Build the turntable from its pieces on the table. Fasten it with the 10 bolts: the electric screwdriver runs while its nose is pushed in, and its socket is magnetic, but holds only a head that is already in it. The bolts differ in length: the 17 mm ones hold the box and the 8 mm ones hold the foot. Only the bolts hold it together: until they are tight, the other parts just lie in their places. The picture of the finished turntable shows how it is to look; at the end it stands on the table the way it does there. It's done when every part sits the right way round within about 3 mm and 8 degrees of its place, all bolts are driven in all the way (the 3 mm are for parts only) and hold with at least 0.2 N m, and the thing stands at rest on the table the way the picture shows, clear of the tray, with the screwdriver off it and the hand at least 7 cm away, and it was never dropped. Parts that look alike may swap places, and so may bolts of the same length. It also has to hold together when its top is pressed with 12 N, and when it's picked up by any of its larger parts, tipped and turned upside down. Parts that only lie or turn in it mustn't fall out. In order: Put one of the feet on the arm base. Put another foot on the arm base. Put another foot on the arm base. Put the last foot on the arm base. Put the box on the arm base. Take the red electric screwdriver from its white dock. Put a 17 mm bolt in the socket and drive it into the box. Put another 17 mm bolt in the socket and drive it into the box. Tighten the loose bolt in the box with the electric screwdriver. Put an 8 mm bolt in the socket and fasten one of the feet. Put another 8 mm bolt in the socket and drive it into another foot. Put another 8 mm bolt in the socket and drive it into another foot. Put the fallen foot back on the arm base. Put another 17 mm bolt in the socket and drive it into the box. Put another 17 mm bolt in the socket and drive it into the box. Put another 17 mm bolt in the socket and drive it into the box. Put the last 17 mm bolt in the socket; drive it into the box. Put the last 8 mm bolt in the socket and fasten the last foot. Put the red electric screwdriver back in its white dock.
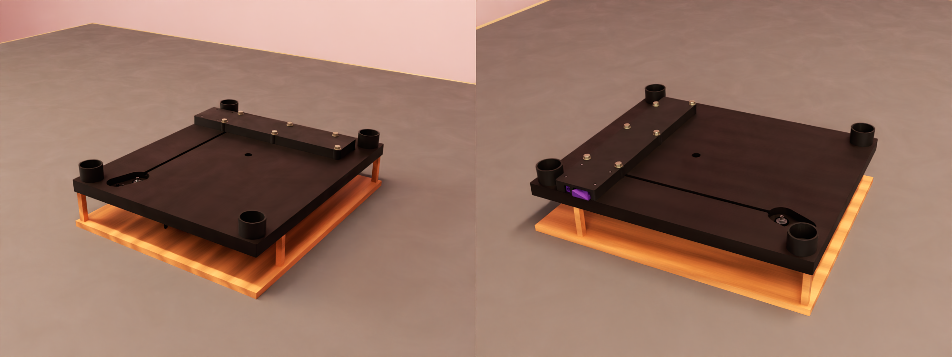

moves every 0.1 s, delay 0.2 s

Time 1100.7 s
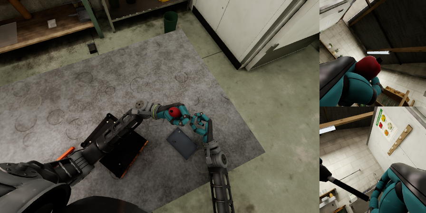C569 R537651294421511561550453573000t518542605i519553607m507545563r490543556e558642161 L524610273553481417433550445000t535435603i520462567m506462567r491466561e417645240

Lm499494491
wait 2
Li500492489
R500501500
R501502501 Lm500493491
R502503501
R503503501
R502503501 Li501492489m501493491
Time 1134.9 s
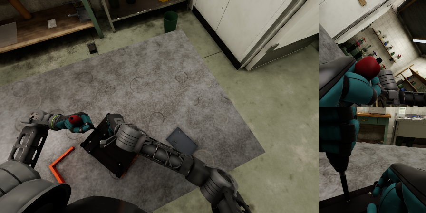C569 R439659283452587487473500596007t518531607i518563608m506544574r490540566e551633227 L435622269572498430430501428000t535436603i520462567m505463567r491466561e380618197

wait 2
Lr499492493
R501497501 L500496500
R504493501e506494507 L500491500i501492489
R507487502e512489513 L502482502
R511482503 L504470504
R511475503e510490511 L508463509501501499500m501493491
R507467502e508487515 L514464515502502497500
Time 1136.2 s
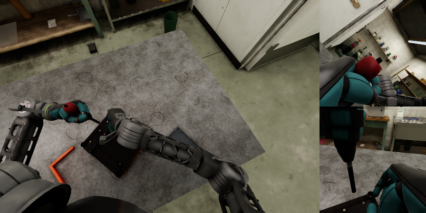C569 R444643285452587487474500596007t518531607i518563608m506544574r490540566e557625236 L441604275570497429429504430000t535436603i520462567m506463567r490466561e377619205

L530496534503503494500
L532494534503503494500r500492494
L532492534502503494500
L531489532502503494500
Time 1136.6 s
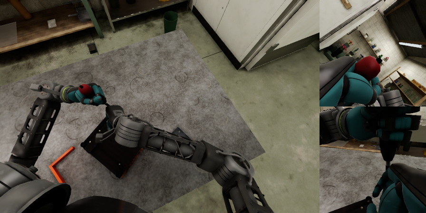C569 R444638285452587487474500597007t518531607i518563608m506544574r490540566e559620240 L453600289565493425426513434000t535436603i520462567m506463567r490466561e377626226

L532486530502502494500e519507544
L534485530502502494500
L531486528502502495500
L525489524502502496500
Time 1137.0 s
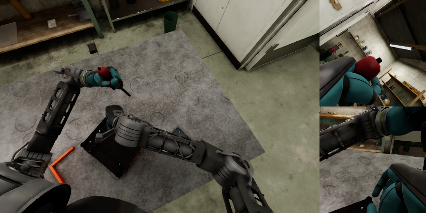C569 R444638285452587487474500596007t518531607i518563608m506544574r490540566e559620240 L467595302560488421424522439000t535436603i520462567m506463567r491466561e385630246

L516493516501501498500
hold
L501499501
hold
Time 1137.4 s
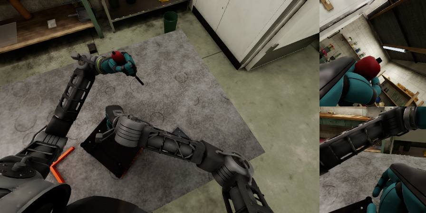C569 R445638286452587487474500596007t518531607i518563608m506544574r490540566e558620240 L477590312556486419423528442000t535436603i520462567m506463567r491466561e394632260

hold
hold
L500499500501500500500
Lm499493491
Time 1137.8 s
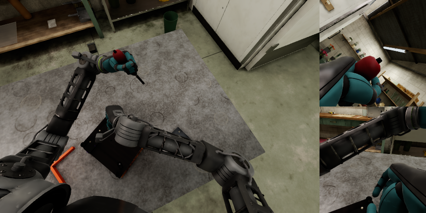C569 R444638285452587487474500596007t518531607i518563608m506544574r490540566e559620240 L478590313557486419424528442000t535436603i520462567m506463567r491466561e395632261

hold
L500500500 B498497508
Lm500493491r499492494 B492492523
B486486541
B481481554
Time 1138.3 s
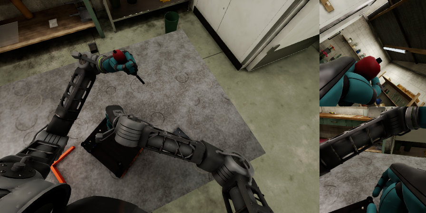C569 R444638285452587487473500596007t518531607i518563608m506544574r490540566e559620240 L477590312558486419424528441000t535436603i520462567m505463567r491466561e395632260

B478479562
B477480562
B479484556
B483488544
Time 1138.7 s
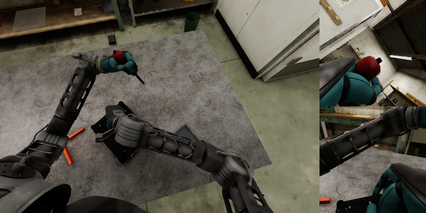C568 R442639285453587485471500596007t518531607i518563608m506544574r490540566e558621243 L474591313559486421426528439000t535436603i520462567m505463567r490466561e394632262

B490493527
hold
Lm501493491
hold
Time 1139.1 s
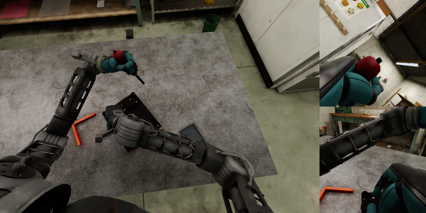C568 R443639286453587486472500596007t518531607i518563608m506544574r490540566e558621243 L476591314559486420425528440000t535436603i520462568m505463567r490466561e394632261

hold
hold
hold
Lm500493491
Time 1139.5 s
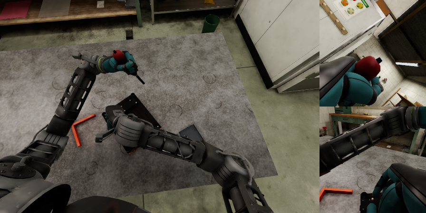C569 R445641285452587487474500597007t518531607i518563608m506544574r490540566e559623239 L478593312556486419423528442000t535436603i520462568m506463567r490466561e395635260

hold
hold
hold
hold
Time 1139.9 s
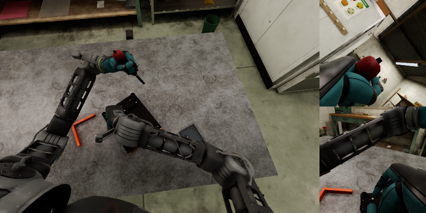C569 R445641285452587487474500597007t518531607i518563608m506544574r490540566e559623239 L478593312556486419423528442000t535436603i520462568m506463567r490466561e395635261

Li500492489
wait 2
R505502500501497499500 Li501492489
R511504500501492499500 Lm500493491
R517507500502487498500
R522509500502483497500
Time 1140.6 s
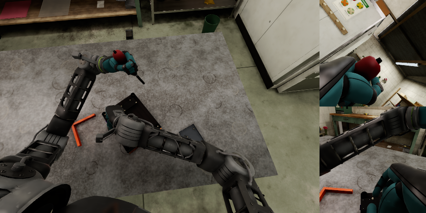C569 R446641285453587487473500596007t518531607i518563608m506544574r490540566e560623239 L478593312556486419423528442000t535436603i520462568m506463567r490466561e395635261

R523509499502482497500
R523509500503482497500
R524509500503481497500
R525509500503481498500 Lr500492493
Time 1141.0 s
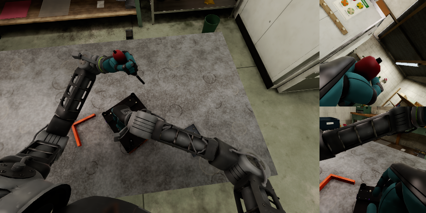C569 R454645284460589479452499587007t518531607i518563608m506544574r490540566e570619240 L478593312556486419424528442000t535436603i520462568m505463567r490466561e395635261

R525509500503481498500
R524510500503481498500 Li502492489
R524510501503481498500
R525510501504481499500
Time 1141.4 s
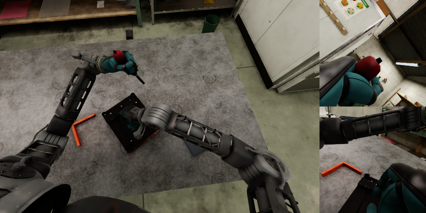C569 R465649284470592474429497570007t518531607i518563608m506544574r490540566e579613240 L478593312556486419424528442000t535436603i520462568m505463567r491466561e395635260

R525510500504481499500
R524510499504481499500 Li501492489
R523509498504481499500
R523510499504481499500
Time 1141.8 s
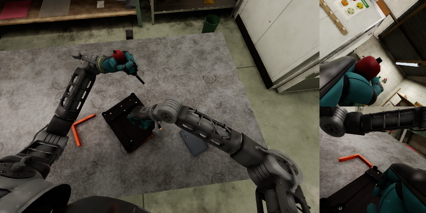C569 R477654284480594472412495548007t518531607i518563608m506544574r490540566e584611239 L478593312556486419424528442000t535436603i520462568m506463567r491466561e395635260

R524509499504481500500
R524507499504481500500t500501500i500499500
R525505498504481500500 Lr499492494
R525503498504481500500e506494500
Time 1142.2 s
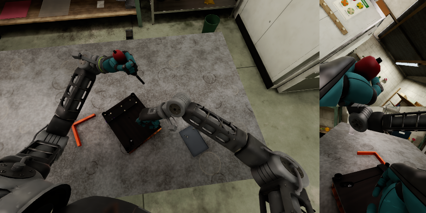C569 R487658283488596473402494521007t518531607i518563608m506544574r490540566e586611237 L478593312556486419423528442000t535436603i520462568m506463567r491466561e395635261

R525501498504481501500
R524499498504481501500
R524499499504482501500
R524499499503482502500
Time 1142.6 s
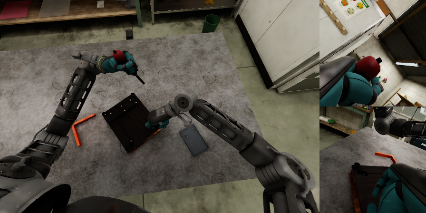C569 R498659282495597477401493492006t518532607i518562608m506544574r490540566e588609237 L478593312556486419423528442000t535436603i520462568m506463567r490466561e395635261

R525500500503481502500
R525501500503481502500
R524505499503481502500
R524509497503481502500
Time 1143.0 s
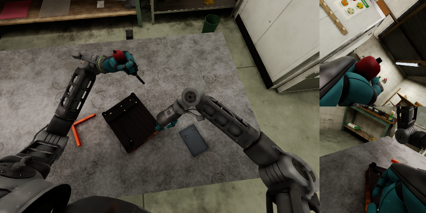C569 R509659281497598481407491465006t518532607i518562608m506544574r490540566e590607237 L478593312556486419423528442000t535436603i520462568m506463567r490466561e395635261

R524515496503481503500e502498500
R525520497502482503500
R525525498502482503500
R524528499502481503500
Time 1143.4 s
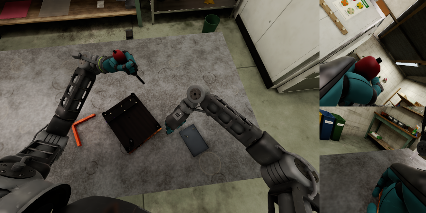C569 R519663280498599485421489440006t518532607i518562608m506544574r490540566e591606236 L478593312556486419423528442000t535436603i520462568m506463567r490466561e395635261

R521526499502484502500
R517521500502488502500
R511513500501493501500 Li500492489
R504505500500497500500 Lm499493491
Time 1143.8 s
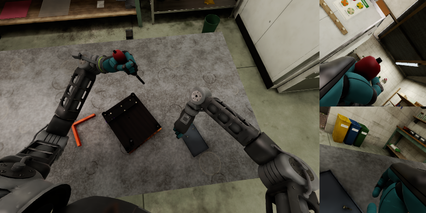C569 R529674280497599487439488421006t518532607i518562608m506544574r490540566e589608236 L478593312556486419423528442000t535436603i520462568m506463567r490466561e395635261

hold
Li501492489
Lm500493491r500492493
hold
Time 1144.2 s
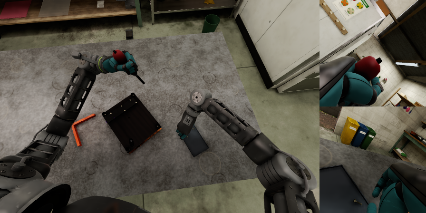C569 R532677280497599487445488417006t518532607i518562608m506544574r490540566e589609236 L478593312556486419423528442000t535436603i520462568m505463567r490466561e395635261

hold
hold
hold
Lm501493491
hold
Li502492489
hold
hold
hold
Li501492489
hold
Lm500493491
hold
Lr499492494
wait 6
Lm499493491
hold
hold
Li501492489
hold
R500501500500499500500 Lm500493491
R502504497500496500500
R504509494500493500500
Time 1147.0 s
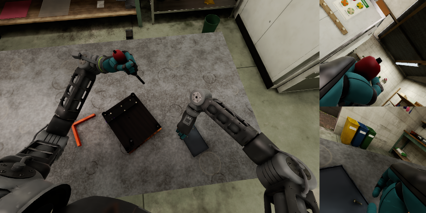C569 R532677280497599488445488417006t518532607i518562608m506544574r490540566e589609236 L478593312556486419423528442000t535436603i520462568m505463567r490466561e395635261

R506514492500490500500
R507517492500488500500 Lm501493491
R505515495501492500500
R502511498500497500500
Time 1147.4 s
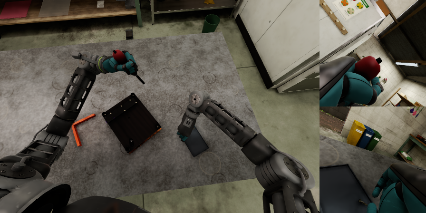C569 R534681277498599487453488413006t518532607i518562608m506544574r490540566e588610236 L478593312556486419423528442000t535436603i520462568m505463567r490466561e395635261

R501507499500499500500
R500504500
R500503500
hold
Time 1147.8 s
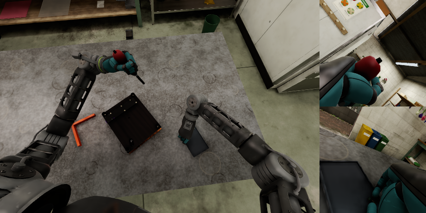C569 R535685276499599487460488409005t518533606i518562608m506544574r490540566e586611237 L478593312556486419423528442000t535436603i520462568m506463567r490466561e395635261

Rt499498501
hold
Rt499497502
R499502499 Lr500492493
Lm500493491
Rt500499502i500498499
Rt500500501r500500499 Lr499492493
Rt500502500i500495498m500500498r500500497
Rt500505498i501494497m500500497
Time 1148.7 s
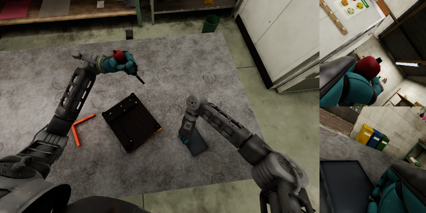C569 R535686276499599488460488409004t518534605i518561608m506544574r490540566e586611236 L478593312556486419423528442000t535436603i520462568m506463567r491466561e395635260

Rt500504499i501495498m500500497r500500497
R500502499t500503500m500500497r500500497 Lm499493491
Rt500503500i500498500m500500497r500500497
R501501502i500498500m500500497r500500497e499497503
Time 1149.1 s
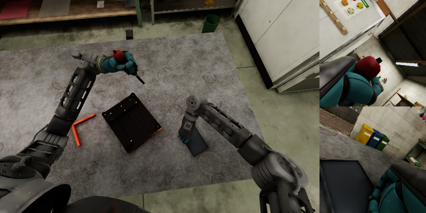C569 R535686276499599488460488409000t518538604i519555605m506544571r490540563e586611236 L478593312556486419423528442000t535436603i520462568m506463567r490466561e395635261

R501501504t500503500i500497500m500500497r500501497
R501501505503500499500t501502500m500500497r500501497
R501501506506500498500i501497499 Lm500493491
R502500504505500498500t500501500i500499499m500500499r500499500
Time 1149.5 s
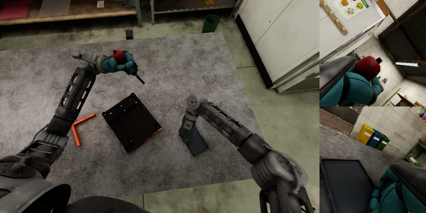C569 R536686277499599488460489409000t518541604i519554606m506544567r490541559e586611237 L478593312556486419423528442000t535436603i520462568m505463567r490466561e395635261

R501500502t500499500i500501500m500500502r500499502
Rt500497500i500503500 Lm501493491
Rt500500499i500499500 Lr500492494
R500501500t500499500i500501500
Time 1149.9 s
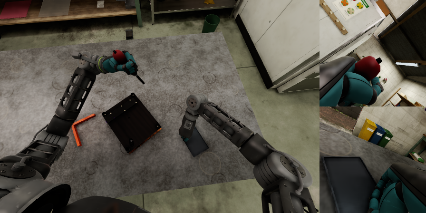C569 R536686279501600493460494408000t518540604i519555606m506544567r490540559e587610237 L478593312556486419423528442000t535436603i520462568m505463567r490466561e395635261

R501503500t499498503i499501502m500500506r500500505
Rt500498503m500500507r500499506
R501501500i499502503r500500505
R500503500t500497503
